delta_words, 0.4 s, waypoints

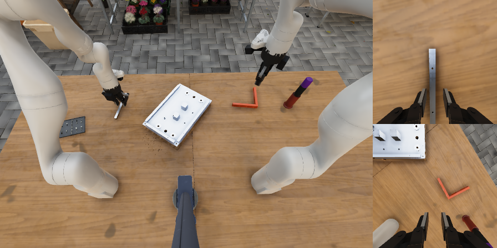R 295 541 512, 0 100 0, 57 0 82, 25. L -344 770 560, 0 100 0, 98 0 -18, 32. Camera 808, 0 87 49, 100 0 0

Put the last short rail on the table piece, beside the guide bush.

R right 0 L left 3 down 11 away 1 tipaway 0
